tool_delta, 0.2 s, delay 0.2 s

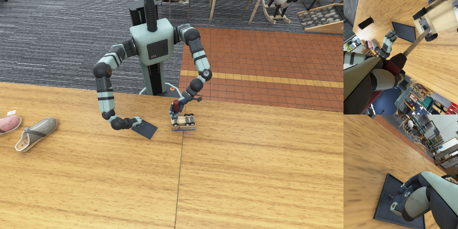R -235 963 463, 2 100 2, 77 -2 64, 0, tips 15 30 91, 15 49 92, 5 36 62, -8 34 55. L 17 775 414, -12 36 -92, 90 -36 -26, 0, tips 15 -54 98, 18 -64 105, 4 -33 102, -10 -49 102. Base. Camera 983, -1 87 49, 100 1 0

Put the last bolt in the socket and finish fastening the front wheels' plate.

R506500518500500491499t500500500i500500500m500500500r500500500 L504498501t502478484i500507499m501507496r500499500 B500500500
